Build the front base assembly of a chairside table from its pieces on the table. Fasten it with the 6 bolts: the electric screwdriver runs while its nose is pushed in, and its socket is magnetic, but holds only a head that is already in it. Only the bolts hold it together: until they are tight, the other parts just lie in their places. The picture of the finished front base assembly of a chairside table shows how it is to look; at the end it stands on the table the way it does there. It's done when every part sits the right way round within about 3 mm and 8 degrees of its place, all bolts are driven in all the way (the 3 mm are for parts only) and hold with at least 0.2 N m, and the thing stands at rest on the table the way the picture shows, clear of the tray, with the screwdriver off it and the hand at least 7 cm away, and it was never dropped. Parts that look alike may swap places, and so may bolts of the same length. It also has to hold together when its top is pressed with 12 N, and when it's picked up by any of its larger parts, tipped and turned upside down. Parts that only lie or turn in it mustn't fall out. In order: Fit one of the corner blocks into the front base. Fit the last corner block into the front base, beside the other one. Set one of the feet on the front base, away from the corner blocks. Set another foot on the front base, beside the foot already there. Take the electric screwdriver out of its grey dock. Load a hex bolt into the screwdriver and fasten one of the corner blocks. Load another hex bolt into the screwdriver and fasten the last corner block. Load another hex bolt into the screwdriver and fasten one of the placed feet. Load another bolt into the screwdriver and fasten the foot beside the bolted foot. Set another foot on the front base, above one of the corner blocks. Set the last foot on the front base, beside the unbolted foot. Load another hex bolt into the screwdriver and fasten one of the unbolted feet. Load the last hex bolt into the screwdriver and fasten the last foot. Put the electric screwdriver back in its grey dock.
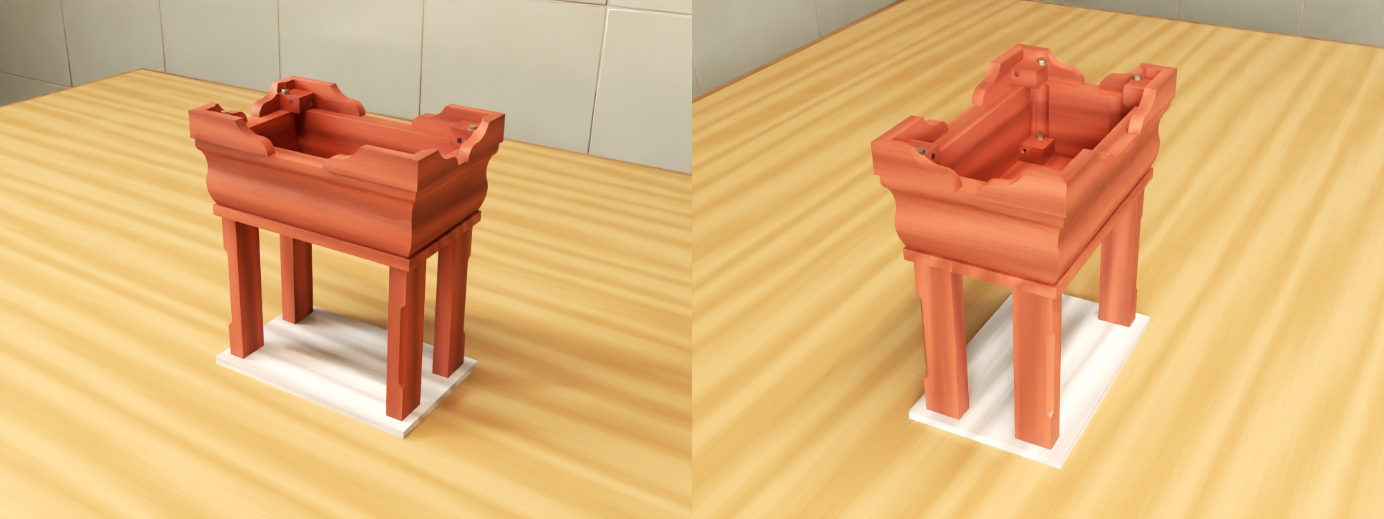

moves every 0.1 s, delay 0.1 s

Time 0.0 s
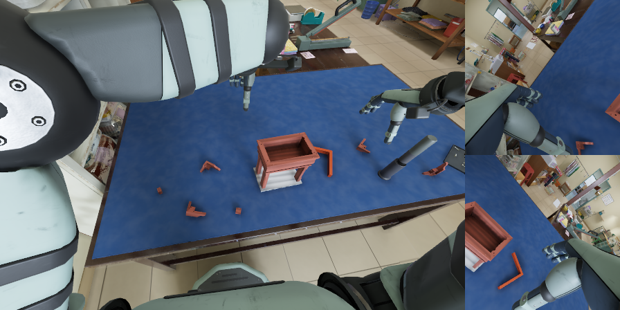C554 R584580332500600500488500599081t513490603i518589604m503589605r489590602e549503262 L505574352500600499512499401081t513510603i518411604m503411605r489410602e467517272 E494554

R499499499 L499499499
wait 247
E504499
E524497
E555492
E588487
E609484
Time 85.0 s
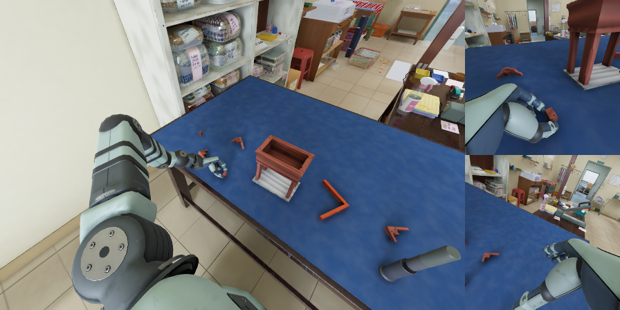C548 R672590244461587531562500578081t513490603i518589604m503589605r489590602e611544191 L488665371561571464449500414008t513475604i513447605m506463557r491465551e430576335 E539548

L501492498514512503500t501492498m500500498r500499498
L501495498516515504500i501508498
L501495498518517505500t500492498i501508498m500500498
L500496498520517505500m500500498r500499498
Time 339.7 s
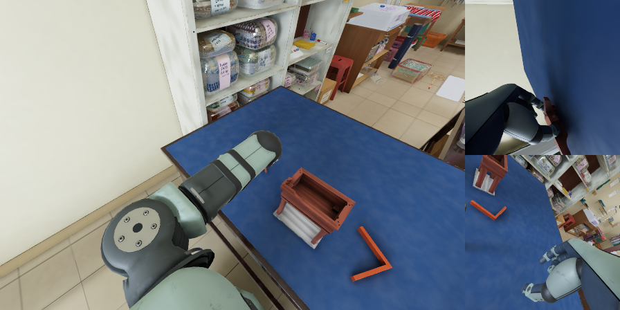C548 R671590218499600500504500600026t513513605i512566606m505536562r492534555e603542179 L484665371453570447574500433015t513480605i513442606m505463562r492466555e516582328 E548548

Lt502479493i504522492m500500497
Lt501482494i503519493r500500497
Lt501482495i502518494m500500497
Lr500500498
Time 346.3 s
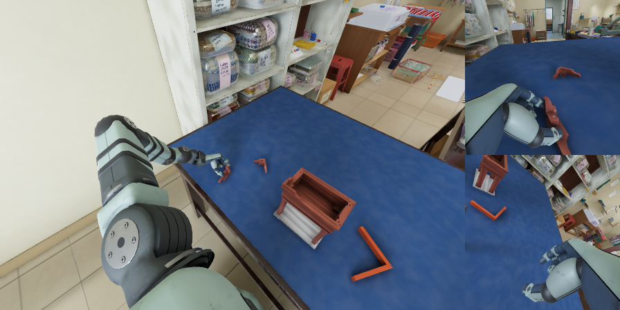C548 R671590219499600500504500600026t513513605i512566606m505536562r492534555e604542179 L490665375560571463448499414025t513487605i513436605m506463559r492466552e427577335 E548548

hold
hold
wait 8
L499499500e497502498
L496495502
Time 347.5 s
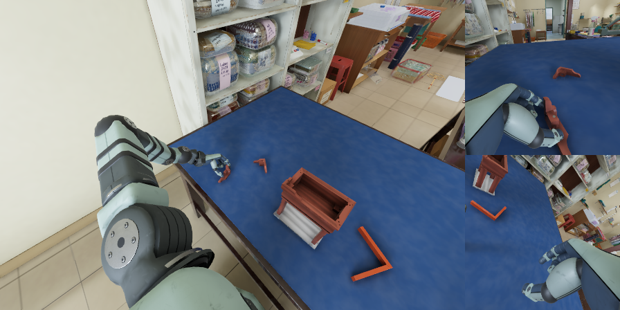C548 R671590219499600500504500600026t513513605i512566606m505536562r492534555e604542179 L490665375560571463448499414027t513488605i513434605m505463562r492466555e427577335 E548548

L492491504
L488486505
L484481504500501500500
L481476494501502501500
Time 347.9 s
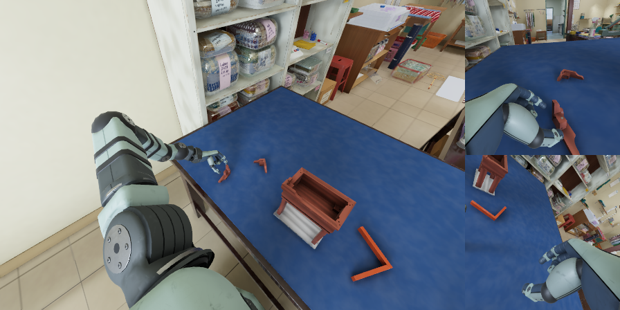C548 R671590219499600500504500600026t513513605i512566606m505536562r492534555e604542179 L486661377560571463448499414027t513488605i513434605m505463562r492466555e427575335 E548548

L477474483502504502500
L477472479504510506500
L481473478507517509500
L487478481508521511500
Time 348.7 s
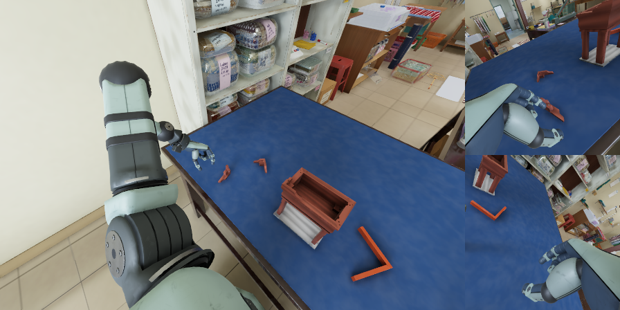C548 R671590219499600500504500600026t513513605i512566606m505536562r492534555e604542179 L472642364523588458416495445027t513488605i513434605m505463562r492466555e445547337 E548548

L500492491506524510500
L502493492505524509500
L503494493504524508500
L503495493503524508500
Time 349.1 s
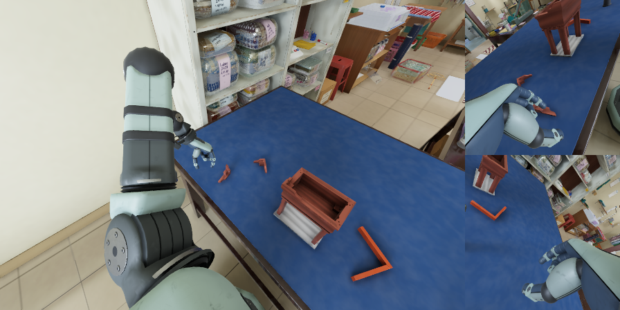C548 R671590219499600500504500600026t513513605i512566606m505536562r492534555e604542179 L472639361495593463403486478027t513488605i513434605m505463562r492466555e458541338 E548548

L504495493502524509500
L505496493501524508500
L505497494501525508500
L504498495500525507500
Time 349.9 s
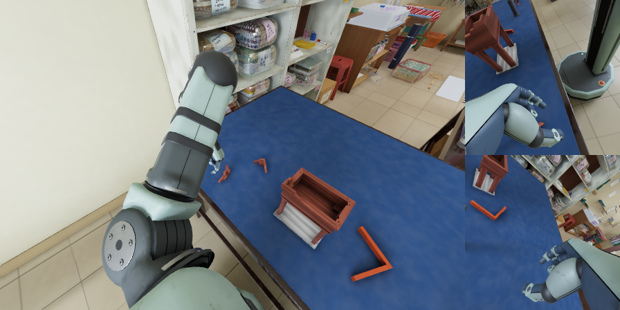C548 R671590218499600500504500600026t513513605i512566606m505536562r492534555e603542179 L475637357452587486420464549027t513488605i513434605m505463562r492466555e489541335 E548548

L507500496496524506500
L507501497496525506500
L507502497495525506500
L507502498494524507500
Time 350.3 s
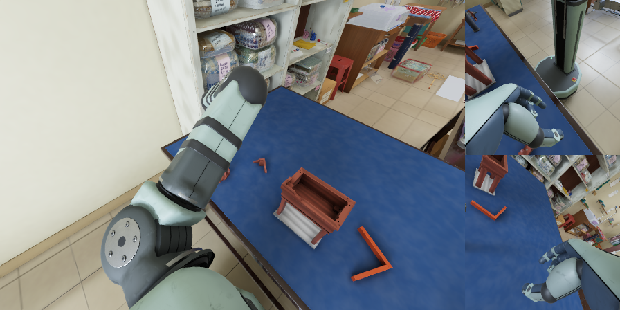C548 R671590218499600500504500600026t513513605i512566606m505536562r492534555e603542179 L478637356442581501449462577027t513488605i513434605m505463562r492466555e503546331 E548548

L508503499494524507500
L508504500493524506500
L508505500492523506500
L508506501492523507500
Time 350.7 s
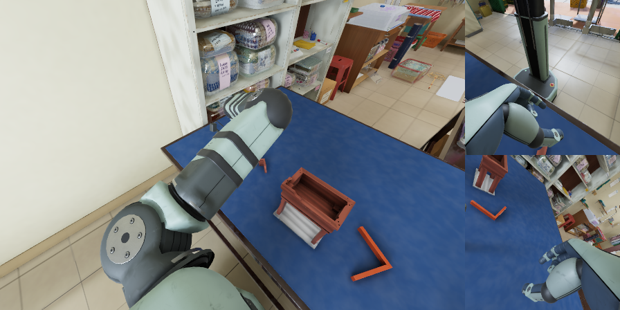C548 R671590218499600500504500600026t513513605i512566606m505536562r492534555e603542179 L482639357437576515484468593027t513488605i513434605m505463562r492466555e514554325 E548548

L509507502491523507500
L512509503491523507500
L514511505490523507500
L516513507490522507500
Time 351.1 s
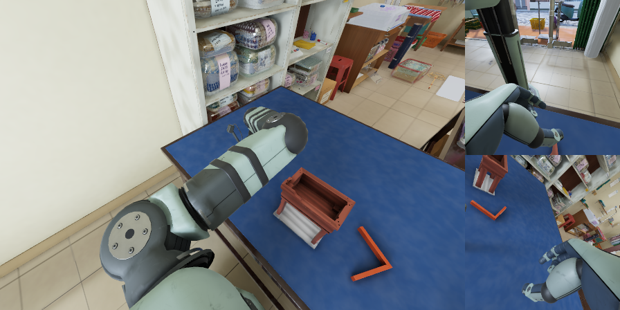C548 R671590218499600500504500600026t513513605i512566606m505536562r492534555e603542179 L487642358437572528521482596027t513488605i513434605m505463562r492466555e523563319 E548548

L519516510490521507500
L521520514492518506500
L520522516494512504500
L515518515497506502500
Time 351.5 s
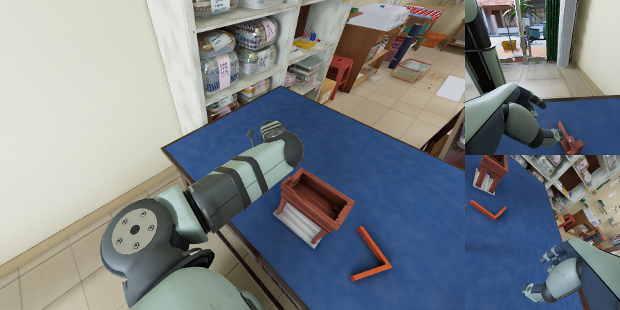C548 R671590219499600500504500600026t513513605i512566606m505536562r492534555e603542179 L496650364439570536549498587027t513488605i513434605m505463562r492466555e524575320 E548548

L509512512
L504506505
L501501501
hold
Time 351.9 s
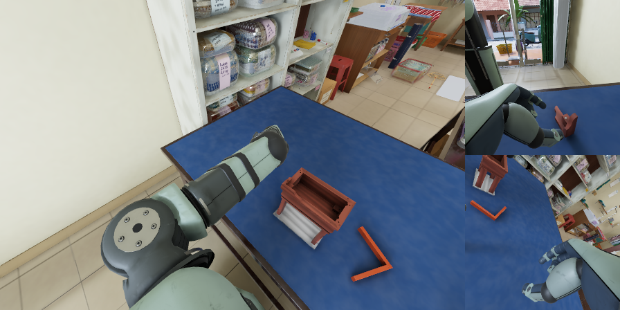C548 R671590218499600500504500600026t513513605i512566606m505536562r492534555e603542179 L501655368439570536552500586027t513488605i513434605m505463562r492466555e518581326 E548548

hold
hold
hold
L498500499
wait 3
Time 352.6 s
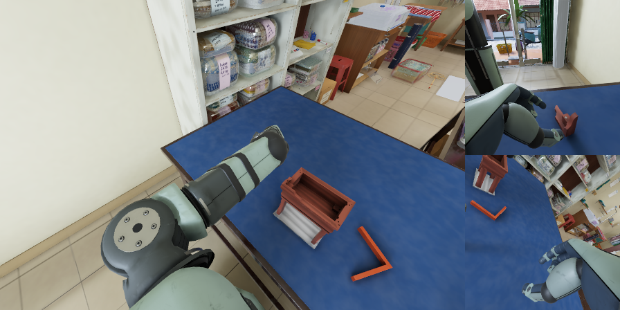C548 R671590218499600500504500600026t513513605i512566606m505536562r492534555e603542179 L501655368439570537552500586027t513488605i513434605m505463562r492466555e518581326 E548548

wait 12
L498500500
L495503501
L492506503
L490509504
L489510505500501499500
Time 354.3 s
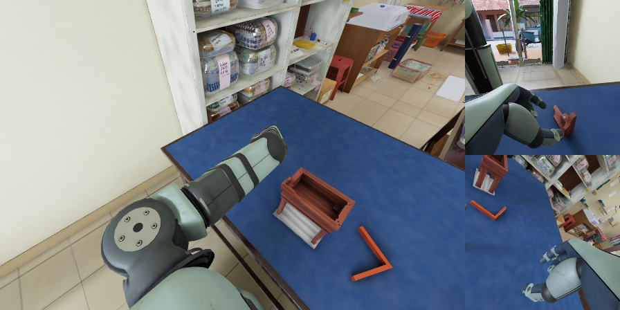C548 R671590218499600500504500600026t513513605i512566606m505536562r492534555e603542179 L499656369439570537552500586027t513488605i513434605m505463562r492466555e517582327 E548548

L490509505
L491508504
L491508504
L492508503
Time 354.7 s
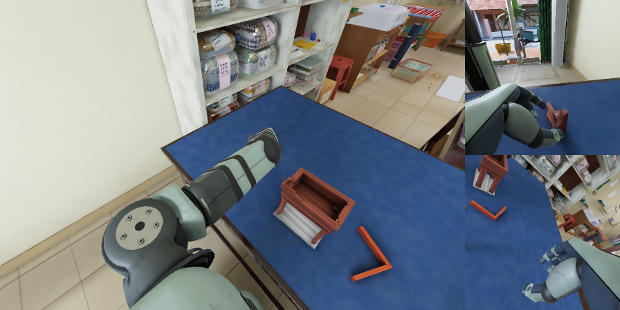C548 R671590218499600500504500600026t513513605i512566606m505536562r492534555e603542179 L495660371440571537552500585027t513488605i513434605m505463562r492466555e515586328 E548548

L493506503500500500500
L494504502
L495504501
L496503501t500498500i500501500
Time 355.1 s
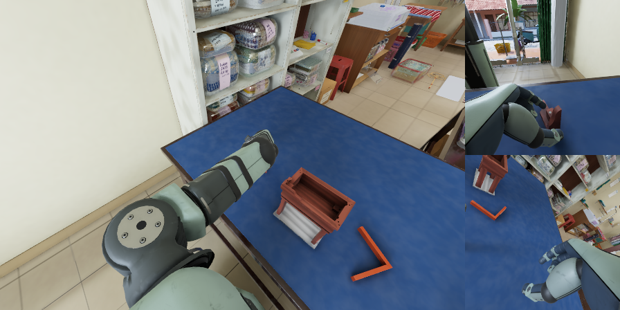C548 R671590218499600500504500600026t513513605i512566606m505536562r492534555e603542179 L493663372440571537552500585027t513488605i513434605m505463562r492466555e513588329 E548548

Lt500495500i500505500
L498500500t500492500i500508500
Lt500495500i500505500
Lt500495500i500506500
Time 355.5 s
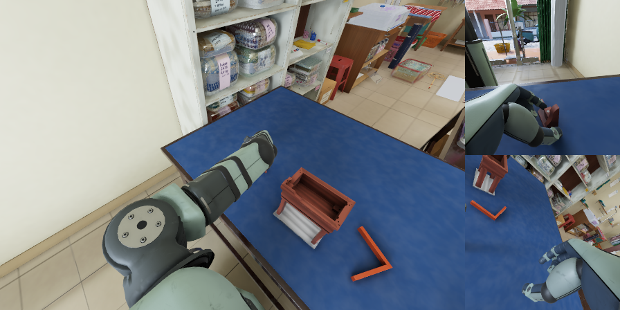C548 R671590218499600500504500600026t513513605i512566606m505536562r492534555e603542179 L492664373440571537552500585021t513484605i513438606m505463562r492466555e513589329 E548548

Lt500496500
Lt500498499i500504499
Lt501487497i502513496m500500499r500500499
Lt502477493i503522492m500500497r500500497
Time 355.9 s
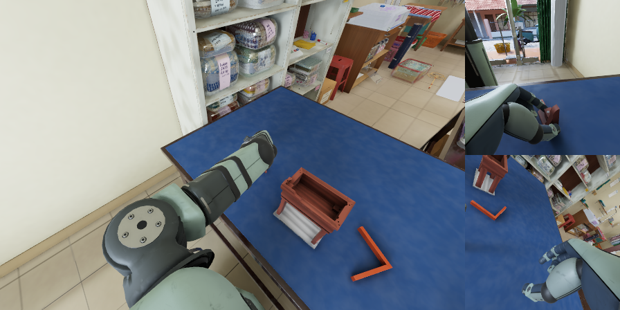C548 R671590218499600500504500600026t513513605i512566606m505536562r492534555e603542179 L492664373440571537552500585015t513480605i513442606m505463562r492466555e513589330 E548548

Lt502473490i504526489
Li504525490m500500497
Lt502477492i504522492m500500497r500500498
Lt502480493i504520493r500500498
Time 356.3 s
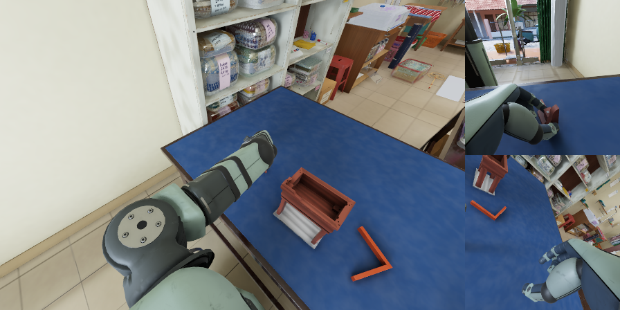C548 R671590218499600500504500600026t513513605i512566606m505536562r492534555e603542179 L492664373440571537552500585011t513478604i512444605m505463559r492466553e513589330 E548548

Lt501483495i502518494m500500497r500500498
Lt502485496i500516495r500500498
Lt502486496i501515495m501500498r500500498
Lt502488496i502513496m500500498r500500498
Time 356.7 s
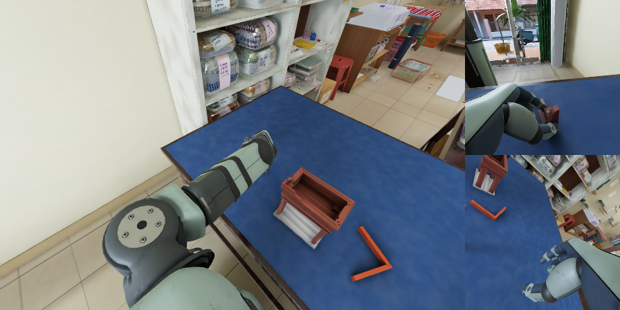C548 R671590218499600500504500600026t513513605i512566606m505536562r492534555e603542179 L492664373440571537552500585012t512478604i513444605m505463555r492466550e513589329 E548548

Lt501489497i501512497r500499498
Lm500499498
Lt502484495i502516495
Lr500499499
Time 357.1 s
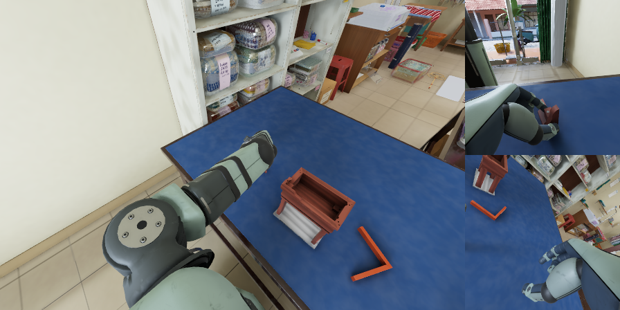C548 R671590218499600500504500600026t513513605i512566606m505536562r492534555e603542179 L492664373440571537552500585013t513479604i513444605m505463553r492465548e513589329 E548548

Lt501483495i502517494
hold
hold
Li502517495
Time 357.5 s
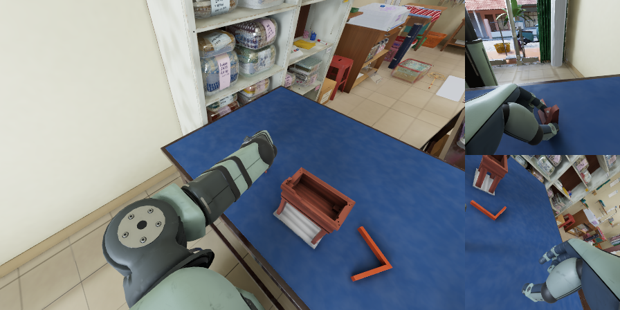C548 R671590218499600500504500600026t513513605i512566606m505536562r492534555e603542179 L492664373440571537552500585012t512478604i513444605m505462552r492464547e513589330 E548548

hold
Lt501484496i502516495
Lt501485496
Lt501487497i502514496
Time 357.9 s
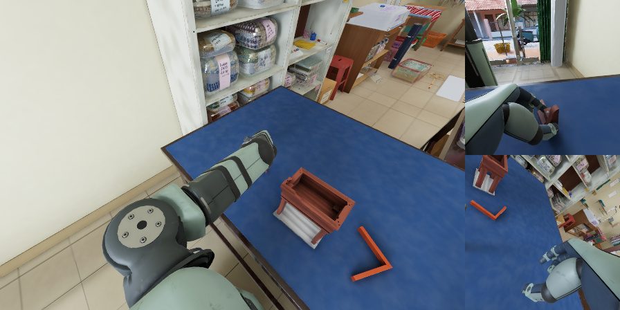C548 R671590218499600500504500600026t513513605i512566606m505536562r492534555e603542179 L492664373440571537552500585013t512478604i512444605m505462552r492464547e513589330 E548548

Lt501488497i502512496
Li502512497
Lt501489497i502511497
Lt501488497i502512497
hold
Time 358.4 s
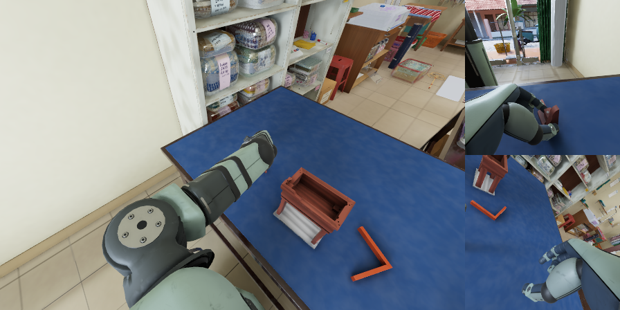C548 R671590218499600500504500600026t513513605i512566606m505536562r492534555e603542179 L492664373440571537552500585013t512479604i513444605m505462552r492464547e513589330 E548548

Lt501487497i502513496
hold
hold
Li502514496
L498499499t501485496
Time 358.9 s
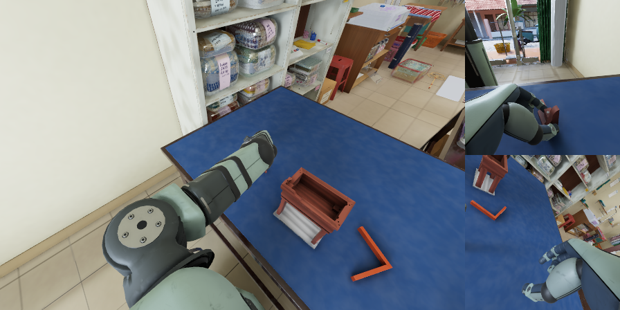C548 R671590218499600500504500600026t513513605i512566606m505536562r492534555e603542179 L492664373440571537552500585013t512479604i513444605m505462552r492464547e513589330 E548548

L498494499
L499487499
L502480498
L505475496500499499500
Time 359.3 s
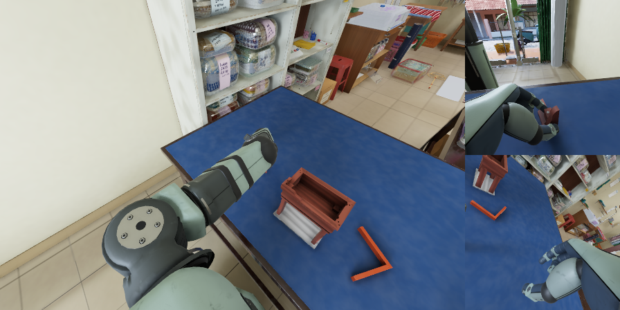C548 R671590218499600500504500600026t513513605i512566606m505536562r492534555e603542179 L492661373440571537552500585013t512479604i513444605m505462552r492464547e514587329 E548548

L508468495500497496500
L511463494500494493500
L514459492501490489500
L516456490502487484500
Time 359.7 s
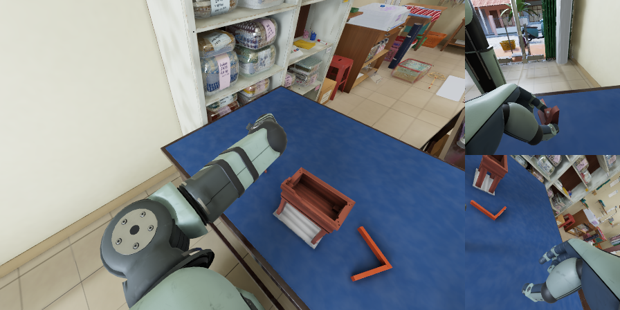C548 R671590218499600500504500600026t513513605i512566606m505536562r492534555e603542179 L497646371443575534546495588013t512479604i513444605m505462552r492464547e517575327 E548548

L517458489502485481500t502486496
L518464488502484480500
L518469489502483479500
L517472490502484479500
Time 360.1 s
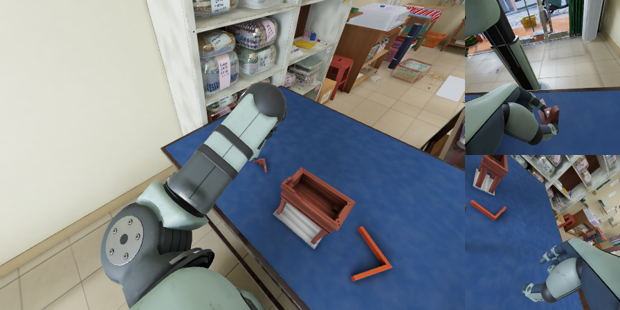C548 R671590218499600500504500600026t513513605i512566606m505536562r492534555e603542179 L507629366460588526522481596013t512478604i513444605m505462552r492464547e511552327 E548548

L516474490503484479500
L517476490503484479500
L518478490503485478500t501486497
L519480489503485478500
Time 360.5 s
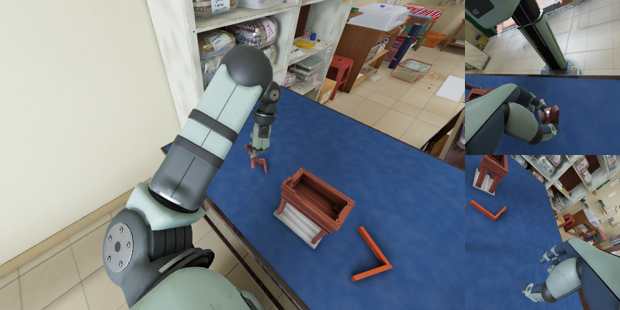C548 R671590218499600500504500600026t513513605i512566606m505536562r492534555e603542179 L516618361484596524491475596013t512478604i513444605m505462552r492464547e502536324 E548548

L519482488504485478500
L521484487504486478500t501487496i502513496
L522485486504486478500t501488497
L523487485504486478500t501489497i501511497
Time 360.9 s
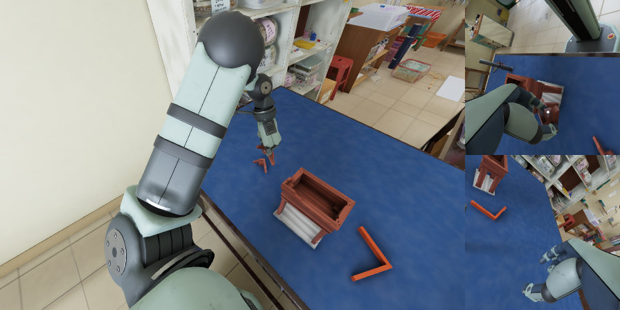C548 R671590218499600500504500600026t513513605i512566606m505536562r492534555e603542179 L527611356511595530461477589013t512479604i513444605m505462552r492464547e497524317 E548548

L526489483504487477500t501488497i501512497
L528492482504488476500t501487497
L530498481505489476500
L532505480506490478500t501488497
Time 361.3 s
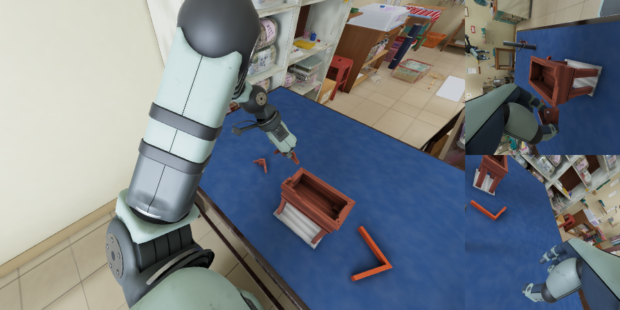C548 R671590219499600500504500600026t513513605i512566606m505536562r492534555e603542179 L540606349536584540438489578013t512478604i513444605m505462552r492464547e494517309 E548548

L529515483505493483500t501490498i502511497e515510504
L523523487503496488500t501491498i501510497
L515523492502498493500t501492498i501509497
L508518496i501508498
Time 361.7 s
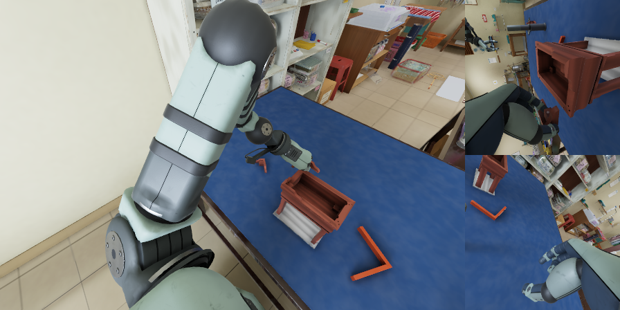C548 R671590219499600500504500600026t513513605i512566606m505536562r492534555e603542180 L553614343549572550430499571013t512479604i513444605m505462552r492464547e499521311 E548548

L502509498t501490498i502510498
L499502499t501486496i502513496
Lt501485496i502515496
Lt502486497i502514496
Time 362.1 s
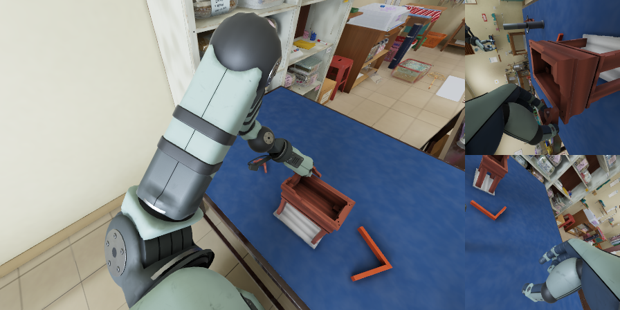C548 R671590218499600500504500600026t513513605i512566606m505536562r492534555e603542179 L554617342550571550430499571013t512479604i513444605m505462552r492464547e502524313 E548548

Lt502487497i502513496
Lt502488497i502512496
Lt501489497i501511497
Lt501490498i501509498
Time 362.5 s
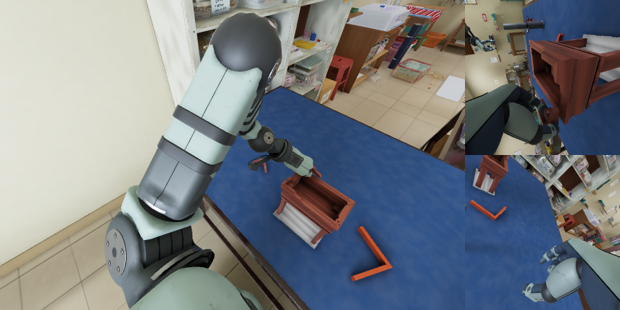C548 R671590219499600500504500600026t513513605i512566606m505536562r492534555e603542179 L554617342550571550430499571013t512479604i513444605m505462552r492464547e502524313 E548548

Lt501489497i501510497
Li501511497
Lt501490498
Lt501489497
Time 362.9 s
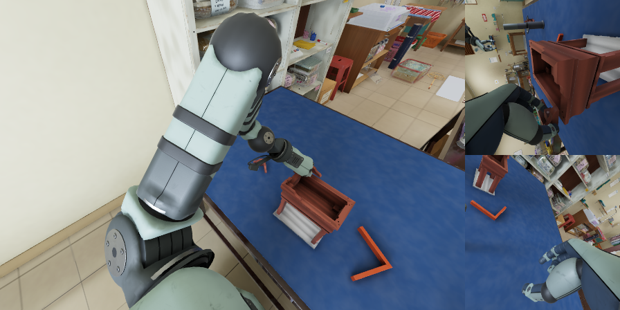C548 R671590219499600500504500600026t513513605i512566606m505536562r492534555e603542179 L554617342550571550430499571013t512479604i513444605m505462552r492464547e502524313 E548548

Li502511497
hold
Lt501488497
Lt501487497i502513496
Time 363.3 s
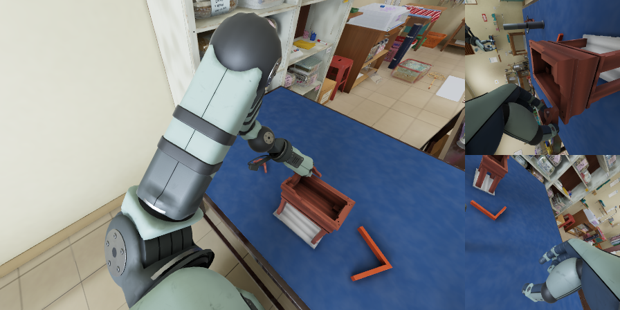C548 R671590219499600500504500600026t513513605i512566606m505536562r492534555e603542179 L554617342550571550430499571013t512479604i513444605m505462552r492464547e502524313 E548548

Lt501486497i502514496
hold
hold
hold
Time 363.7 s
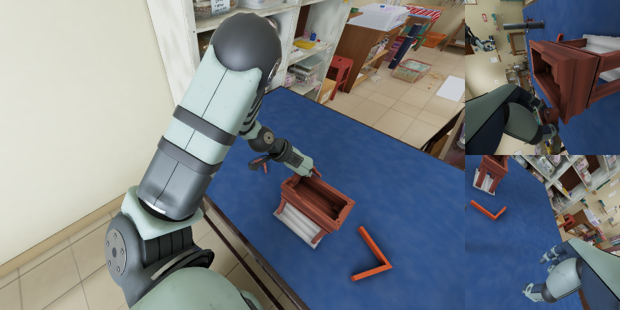C548 R671590219499600500504500600026t513513605i512566606m505536562r492534555e603542179 L554617342550571550430499571013t512479604i513444605m505462552r492464547e502524313 E548548

Lt501488497i501512497
Lt501489497i501511497
Lt501490498i501510498
Lt501491498i502509497
Lt501493499i502508498
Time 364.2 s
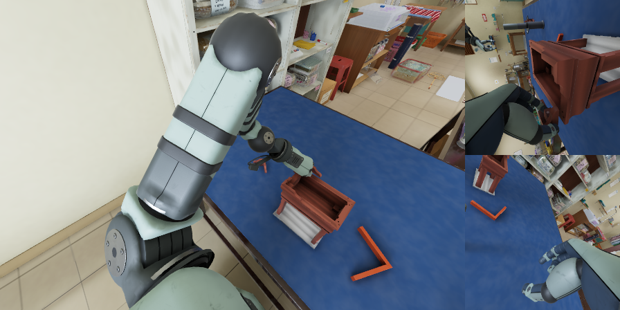C548 R671590219499600500504500600026t513513605i512566606m505536562r492534555e603542179 L554617342550571550430499571013t512479604i512444605m505462552r492464547e502524313 E548548

Lt500494499i501507498m500500501r500500501
Lt501492498i501508498
Lt501489497i501510497
Lt501488497
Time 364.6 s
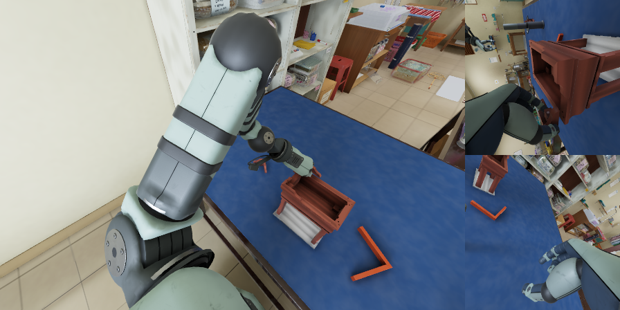C548 R671590219499600500504500600026t513513605i512566606m505536562r492534555e603542179 L554617342550571550430499571014t512479605i513444605m505462553r492464548e502524313 E548548

Lt501488497i501512497r500499499
Lt501486496i502514496
Lt501485496m500500499
Lt501487497
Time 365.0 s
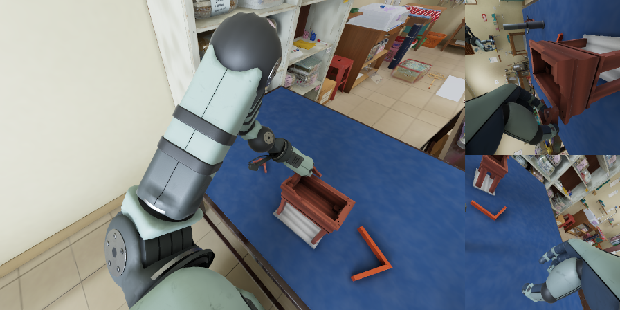C548 R671590219499600500504500600026t513513605i512566606m505536562r492534555e603542179 L554617342550571550430499571013t512479604i513444605m505462553r492464547e502524313 E548548

hold
Li501513496
Lt501488497i501512496
Li501511497
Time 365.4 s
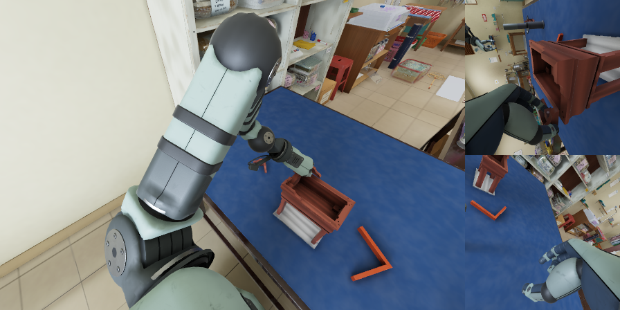C548 R671590219499600500504500600026t513513605i512566606m505536562r492534555e603542179 L554617342550571550430499571013t511479604i513444605m505462552r492463547e502524313 E548548

Lt502489497
hold
hold
hold
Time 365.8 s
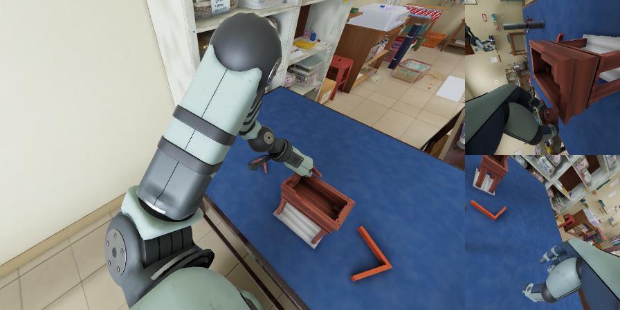C548 R671590219499600500504500600026t513513605i512566606m505536562r492534555e603542179 L554617342550571550430499571013t512479604i513444605m505462552r492463547e502524313 E548548

Lt501487497i502512496
Lt501486497i502513496
hold
Lt501485496i502514496
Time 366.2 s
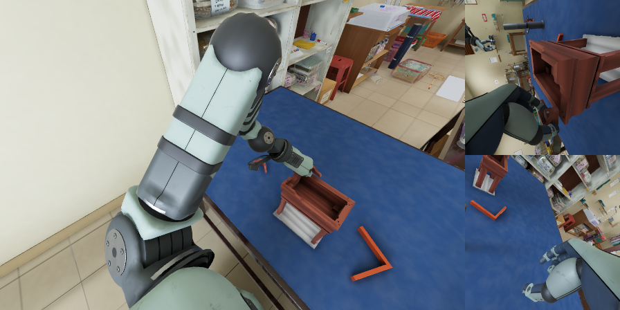C548 R671590219499600500504500600026t513513605i512566606m505536562r492534555e603542179 L554617342550571550430499571013t512479604i513445605m505462552r492463547e502524313 E548548

hold
Lt500487496i502513496
hold
Lt501488497i502512497
